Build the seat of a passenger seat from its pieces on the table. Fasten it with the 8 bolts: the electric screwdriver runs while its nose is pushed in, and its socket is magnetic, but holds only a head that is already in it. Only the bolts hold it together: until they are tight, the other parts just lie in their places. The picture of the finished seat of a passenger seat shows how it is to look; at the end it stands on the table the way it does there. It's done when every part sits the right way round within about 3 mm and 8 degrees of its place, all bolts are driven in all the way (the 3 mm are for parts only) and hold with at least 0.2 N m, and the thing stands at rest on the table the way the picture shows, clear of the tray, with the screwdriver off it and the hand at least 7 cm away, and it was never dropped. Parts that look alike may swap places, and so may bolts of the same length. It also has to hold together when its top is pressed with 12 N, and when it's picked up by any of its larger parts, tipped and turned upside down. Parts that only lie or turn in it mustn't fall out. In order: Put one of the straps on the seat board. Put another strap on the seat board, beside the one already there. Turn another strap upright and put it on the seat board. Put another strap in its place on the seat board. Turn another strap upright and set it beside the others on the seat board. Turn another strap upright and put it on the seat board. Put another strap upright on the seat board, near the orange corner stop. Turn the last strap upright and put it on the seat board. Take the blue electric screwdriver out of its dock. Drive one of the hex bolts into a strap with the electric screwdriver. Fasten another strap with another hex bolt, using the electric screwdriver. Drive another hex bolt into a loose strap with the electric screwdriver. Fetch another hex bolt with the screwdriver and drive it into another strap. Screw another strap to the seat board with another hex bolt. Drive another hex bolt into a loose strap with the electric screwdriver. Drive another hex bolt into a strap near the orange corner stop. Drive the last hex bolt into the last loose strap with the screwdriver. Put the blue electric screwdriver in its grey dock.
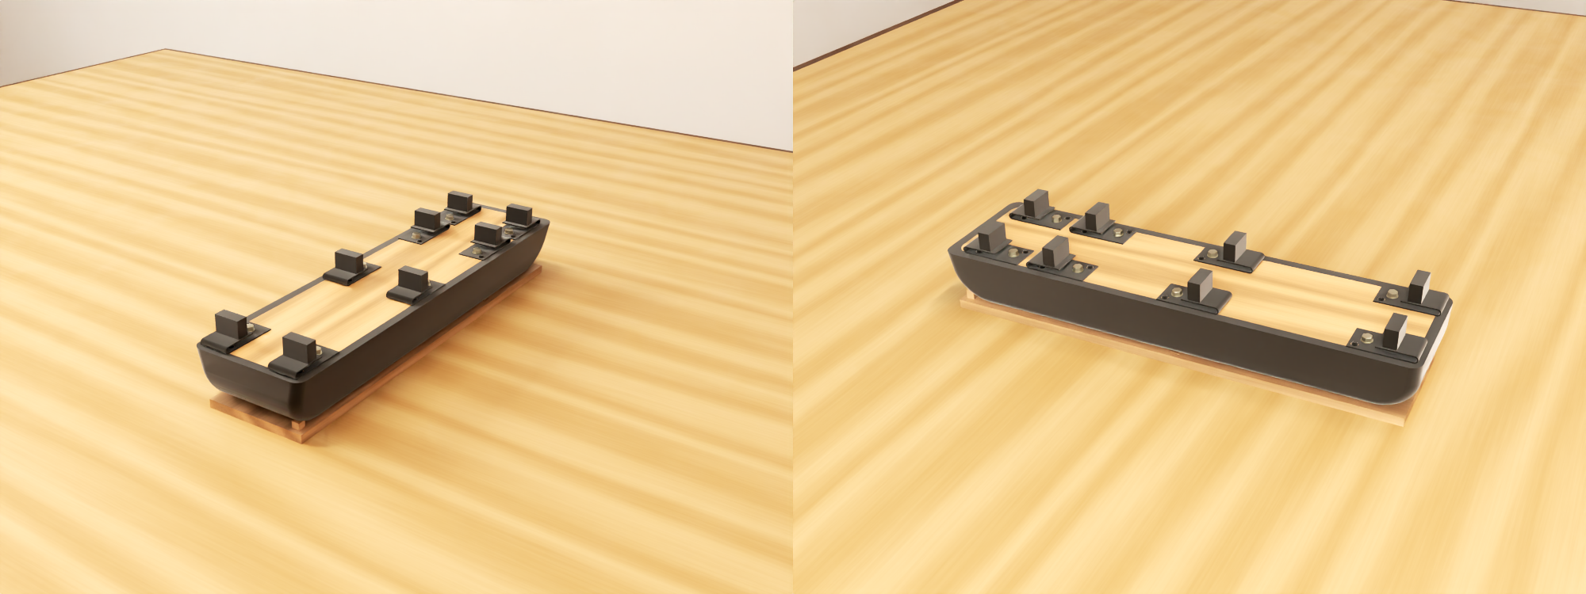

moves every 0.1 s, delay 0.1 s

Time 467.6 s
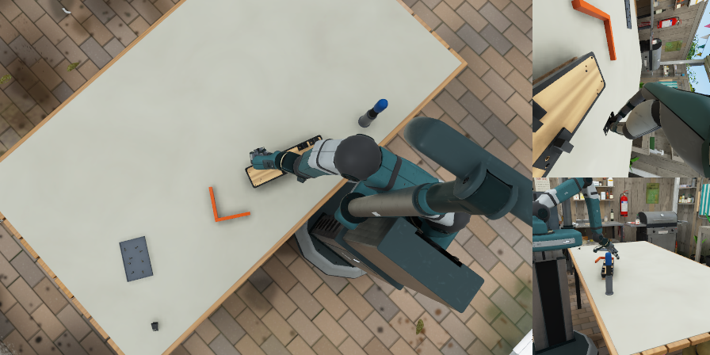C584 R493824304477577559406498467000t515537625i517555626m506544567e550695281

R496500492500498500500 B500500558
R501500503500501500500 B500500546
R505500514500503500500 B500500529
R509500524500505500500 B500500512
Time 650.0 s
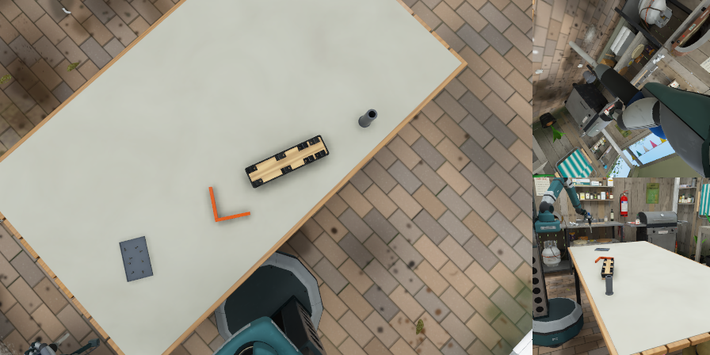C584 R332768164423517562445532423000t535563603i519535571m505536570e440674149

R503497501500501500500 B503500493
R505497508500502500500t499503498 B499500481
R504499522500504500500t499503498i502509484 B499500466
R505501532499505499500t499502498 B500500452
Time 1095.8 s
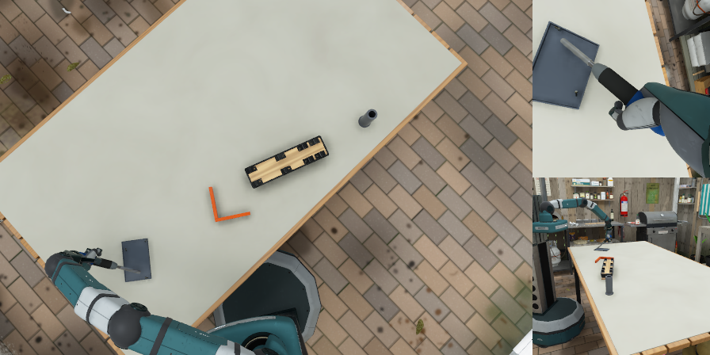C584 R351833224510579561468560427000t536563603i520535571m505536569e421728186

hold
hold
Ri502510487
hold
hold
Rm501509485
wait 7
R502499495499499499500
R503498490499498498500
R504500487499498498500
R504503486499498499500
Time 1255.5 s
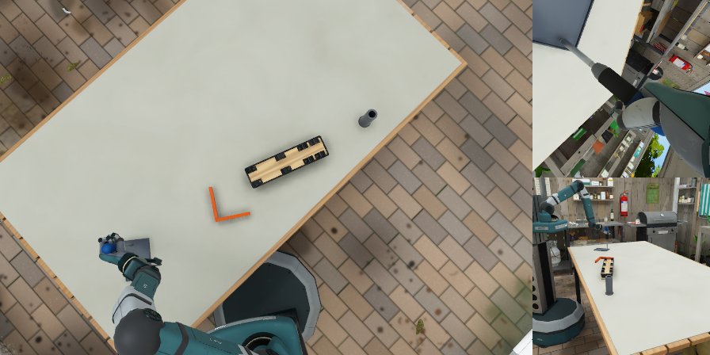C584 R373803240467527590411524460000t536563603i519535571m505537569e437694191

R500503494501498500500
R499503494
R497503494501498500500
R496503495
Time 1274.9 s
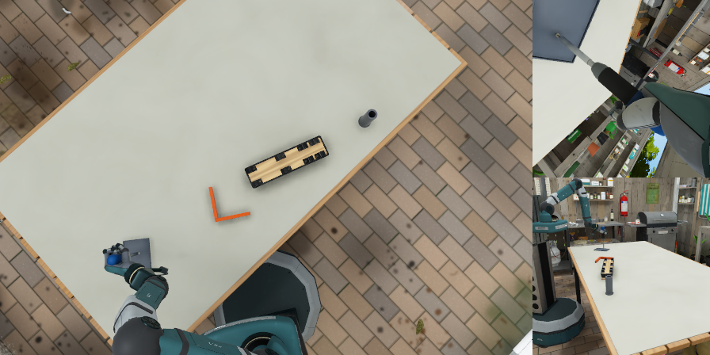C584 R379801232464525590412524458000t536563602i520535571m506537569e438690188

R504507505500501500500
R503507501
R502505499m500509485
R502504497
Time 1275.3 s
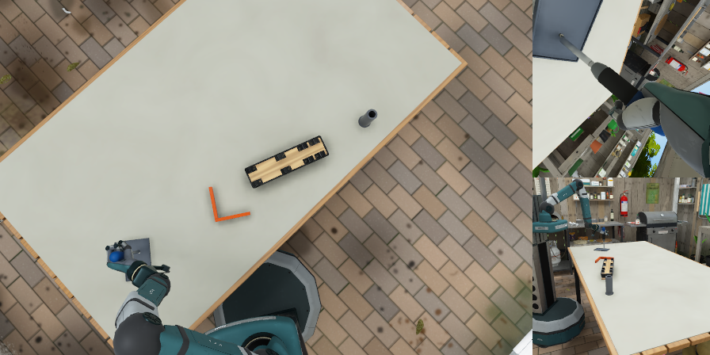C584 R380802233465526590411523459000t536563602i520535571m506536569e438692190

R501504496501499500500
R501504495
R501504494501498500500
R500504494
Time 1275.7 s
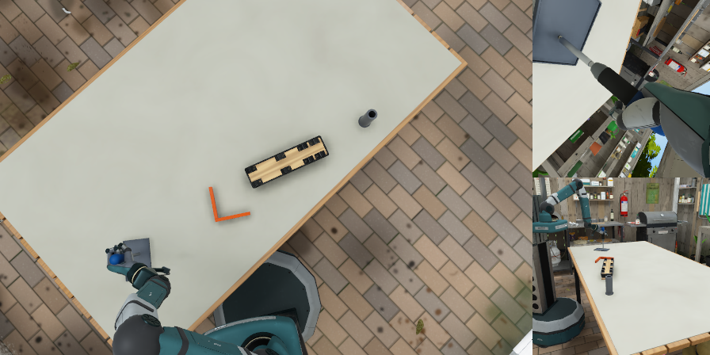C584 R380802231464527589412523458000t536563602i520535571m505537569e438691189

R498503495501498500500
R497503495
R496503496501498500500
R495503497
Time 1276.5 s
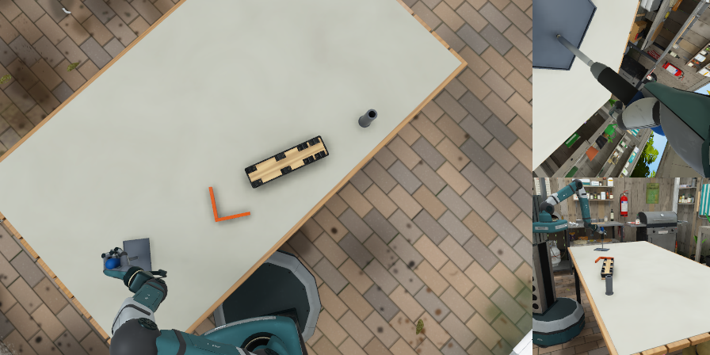C584 R376803228461527588414523455000t536563602i520535571m505537569e436692187

R498501501
R500499499501499500500
R502496496
R503494494501499501500
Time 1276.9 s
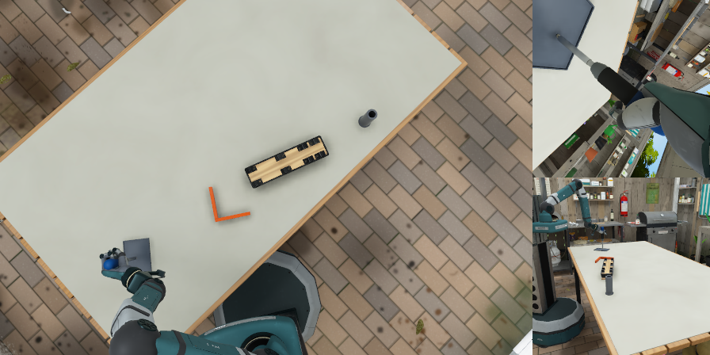C584 R375802227461527588414524454000t536563602i520535571m505537569e436691186

R502494494
R502495494500499501500
hold
hold
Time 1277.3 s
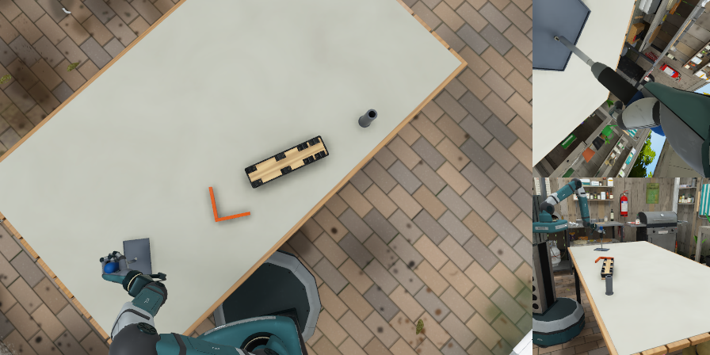C584 R376800225459526588414523454000t536563602i520535571m506537569e437690185

hold
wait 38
R499500498
R499501497500499500500
R498504496
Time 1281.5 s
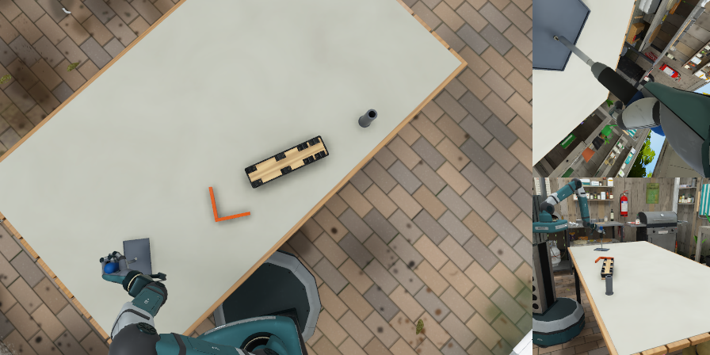C584 R376800225459525588414523453000t536563602i520535571m506537569e437690185

R498506496
R499506497
R501505498
R502502500
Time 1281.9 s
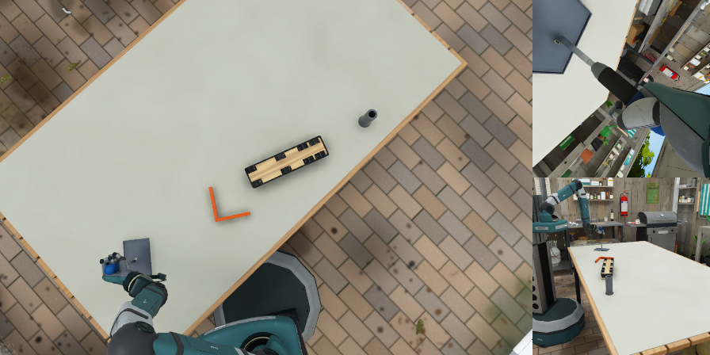C584 R375802224458525587415523453000t536563602i520535571m506537569e435692185

R503500502
R503499503
R504499504499501500500
R504499505499501500500
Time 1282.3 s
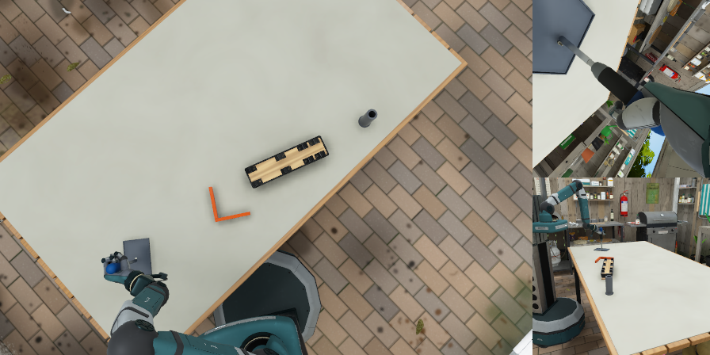C584 R376803224459525588415523453000t536563602i520535571m506537569e435693185

R503500506500501500500
R501500506500501500500i501511488
R500500505
R500499504499501499500
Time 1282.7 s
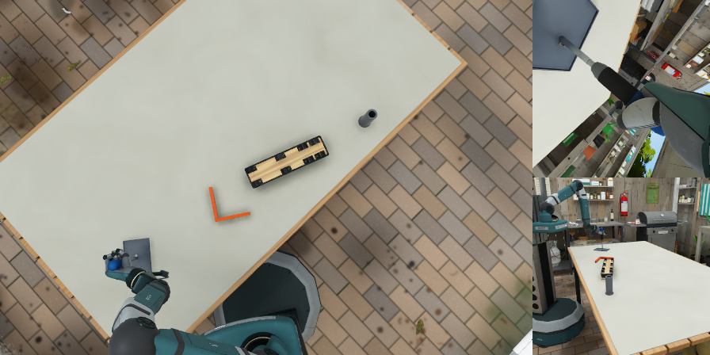C584 R377803227460524589414523455000t536563602i520535571m506537569e436693187

R500499504
R500498502
R500497500
R500493496m500508485
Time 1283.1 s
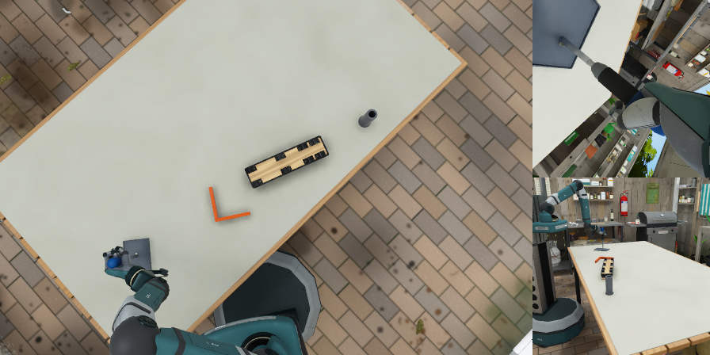C584 R377803229461525589413523456000t536563602i519535571m506537569e436693187

R499491491499498500500i502510487
R499492488
R500494489499498500500
R500496493
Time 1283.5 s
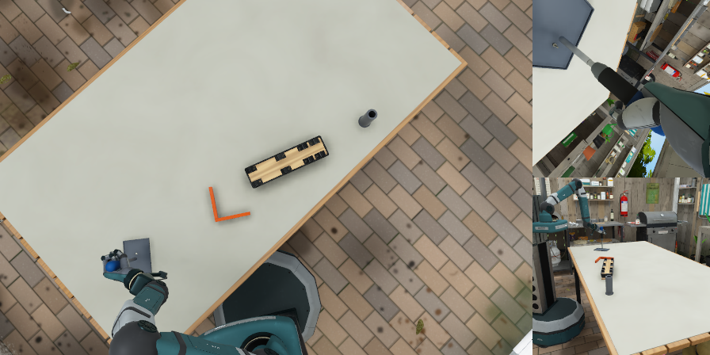C584 R377800226460525588414523454000t536563602i520535571m505537569e437690185

R500498497500499500500
hold
hold
hold
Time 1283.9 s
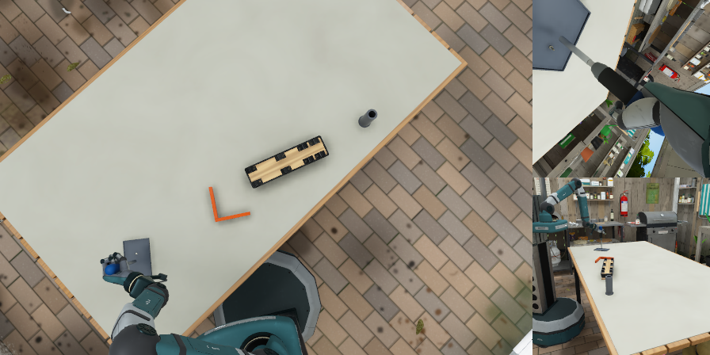C584 R377799224459524588415523453000t536563602i519535571m505537569e437689184

hold
hold
hold
hold
hold
Ri501510486
hold
Rm501508485
hold
hold
hold
hold
Ri502510487
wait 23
R500498502499500500500
R499497505499501500500
R499497512499502500500
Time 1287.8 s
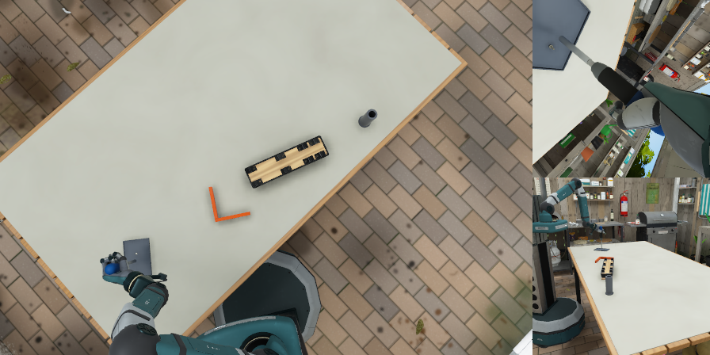C584 R376799225459525588414523454000t536563602i520535571m506537569e437689185

R500497520499504500500
R501499524499504499500
R501502524499504499500
R501504518499503500500
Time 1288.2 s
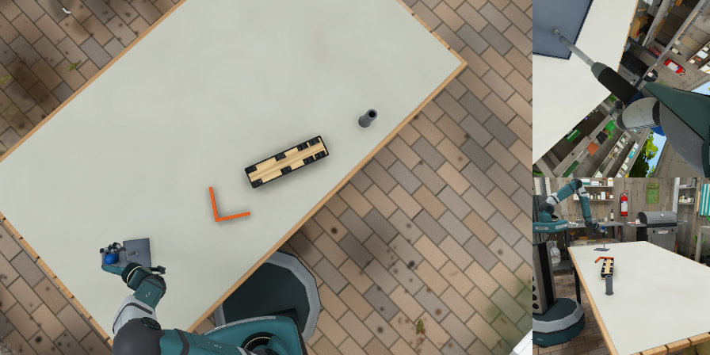C584 R377799233464525590412523458000t536563602i520535571m506537569e439689188

R501505511499502500500
R501504505
R501503500
R500501497
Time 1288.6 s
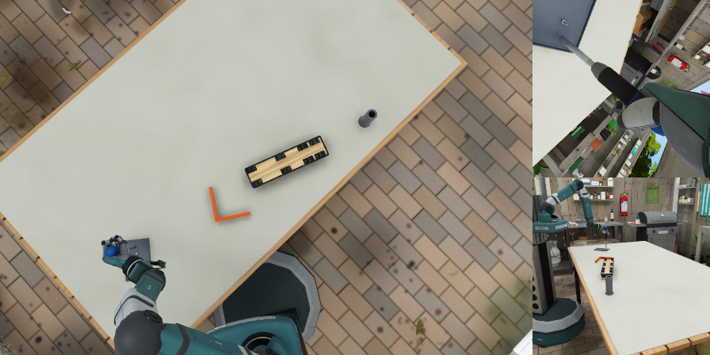C584 R377801238466525591411523461000t536563602i520535571m506537569e438692190

R500500494500499500500
R501500483500497500500m500508485
R502500472499495500500
R501499476499496500500
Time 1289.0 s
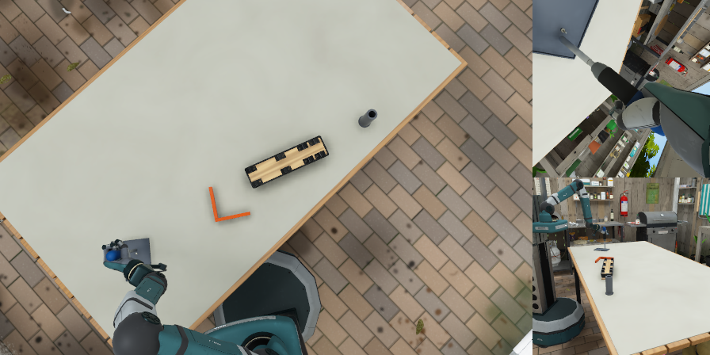C584 R377802233464525590412523458000t536563602i520535571m505537569e438692189

R500499486
R500498494
R500496496500499500500
R500494495
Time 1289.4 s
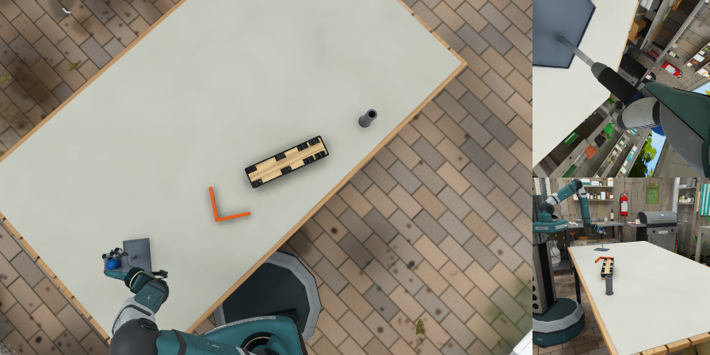C584 R377801227461525589413523455000t536563602i520535571m505537569e437691187

R501493494499499499500
R501494494499499499500
R501495494
R501497496
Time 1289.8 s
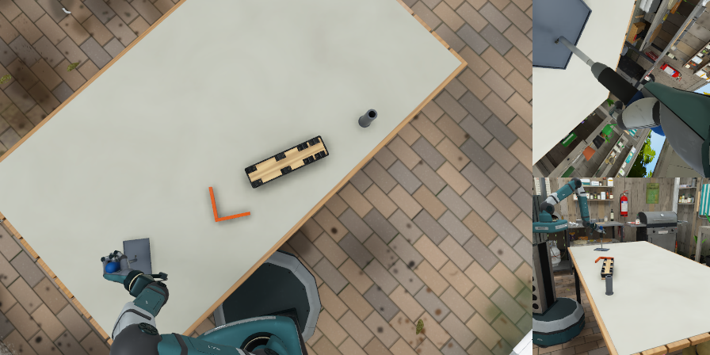C584 R377799225460525588414523454000t536563602i520535571m505537569e438689185

hold
hold
hold
hold
hold
hold
hold
hold
hold
hold
hold
hold
hold
Rm501509485
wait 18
Ri501510487
hold
hold
hold
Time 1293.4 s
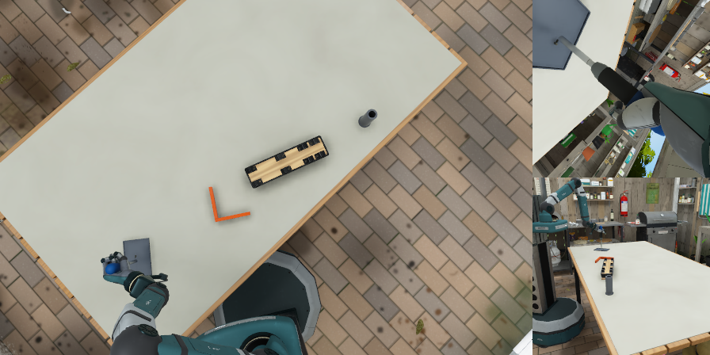C584 R378798225460525588414523454000t536563602i519535571m506537569e438688184

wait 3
R499500502
R498502506
R497505508499501500500
R497508508499501500500
R498508506499501500500i502510487
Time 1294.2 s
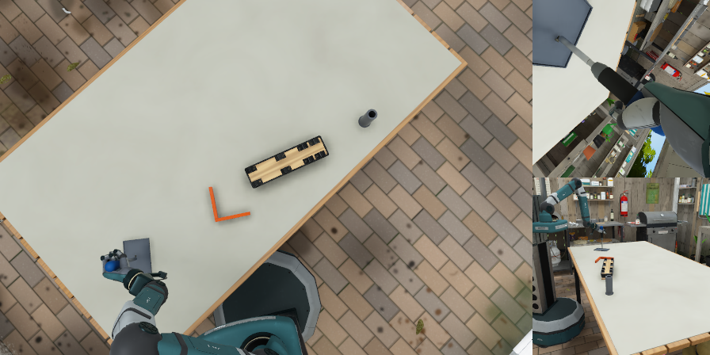C584 R377800227461525588414523455000t536563602i519535571m506537569e438689186

R499506503m500508485
R500504500
R499501498
R498501495500499500500
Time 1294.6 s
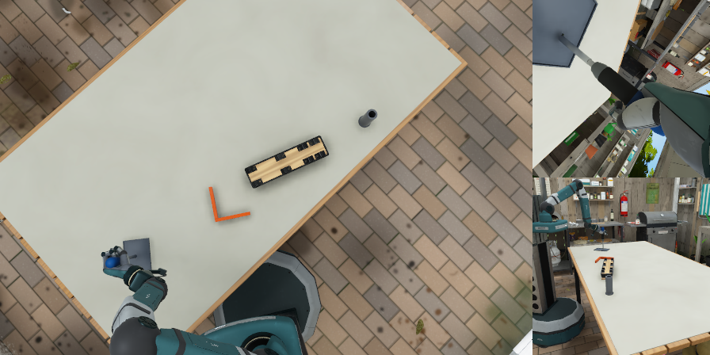C584 R376802229461525589413523456000t536563602i520535571m505537569e436692187

R497500492500498500500
R496500488500497500500
R494501485500497500500
R493501484500496500500
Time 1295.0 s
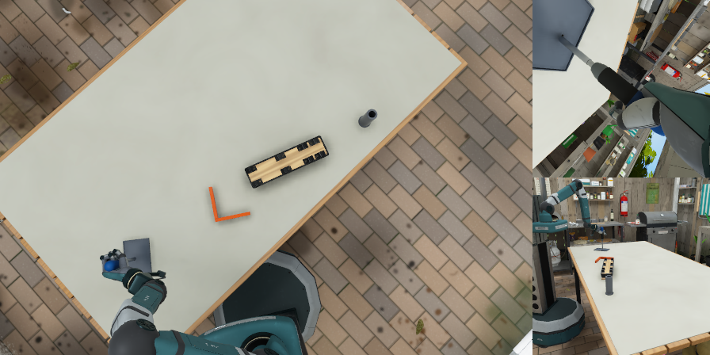C584 R375802226459525588414523454000t536563602i520535571m505536569e436692186

R493500483500496500500
R494500483500496501500m501509486
R494501483499496501500
R494501483499496500500
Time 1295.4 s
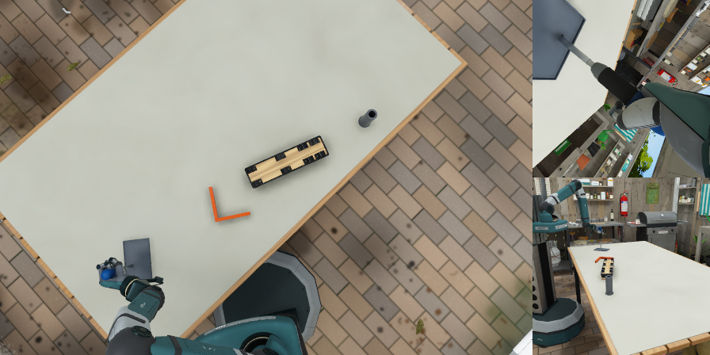C584 R372802219455525586417523449000t536563602i520535571m505537569e434692182

R493501483500496500500
R493501485500496500500
R495501488
R496501492500498501500
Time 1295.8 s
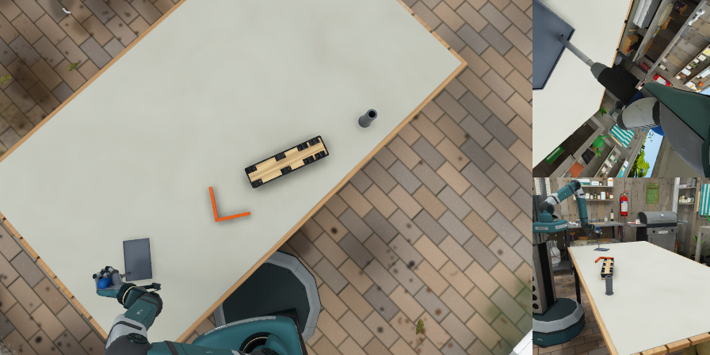C584 R369803212450526583420523445000t536563602i520535571m505537569e433692179

R496500496
R496500499
R497500501
R499499501
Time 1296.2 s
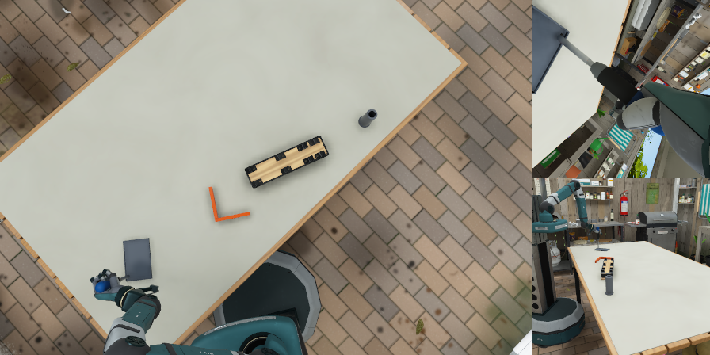C584 R367802210449525582421523443000t536563602i520535571m505537569e432692177

R499497501
R500495502498501500500
R502493503496502499500
R504496505493504498500
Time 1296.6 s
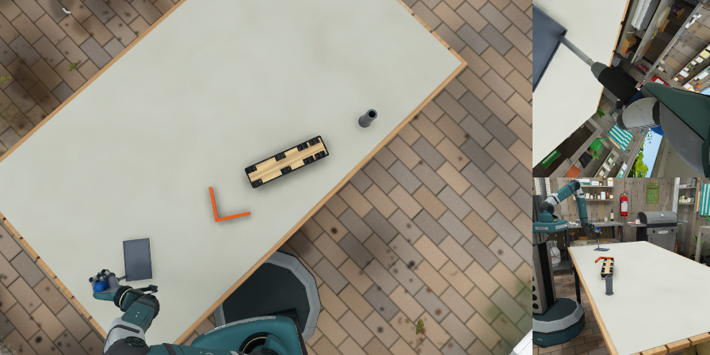C584 R366802210449526582421523444000t536563602i520535571m506537569e433691177

R506500508489506496500
R507504511486508494500
R509506511484509494500
R509506511484510494500
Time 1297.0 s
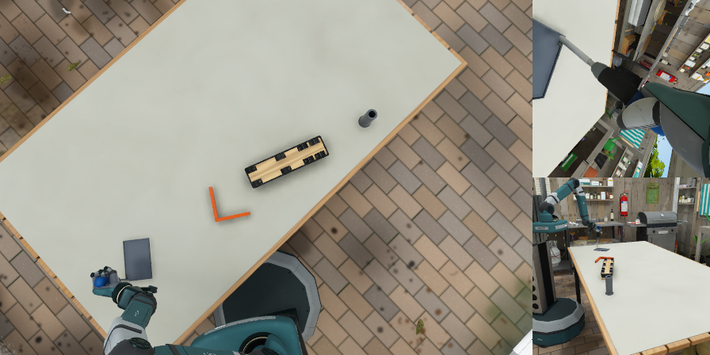C584 R369802213458540581417519447000t536563602i520535571m506537569e436687178

R508507510485510494500
R507508510485510495500
R507510511485511495500
R507511511485512494500
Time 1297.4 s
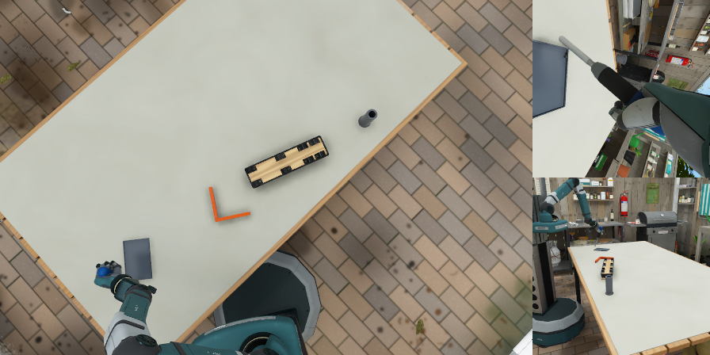C584 R373807218473560575411515456000t536563602i520535571m506537569e439685181

R508511511485512494500
R508510511486512495500
R508510511487512495500
R507510510487513495500
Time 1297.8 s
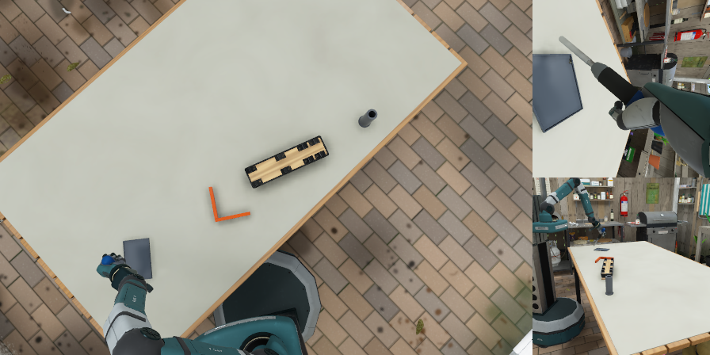C584 R377812223491576564406515470000t536563602i520535571m506537569e440685184

R507510511487513495500
R507511511487513495500
R507513510488514495500
R507514511488514495500
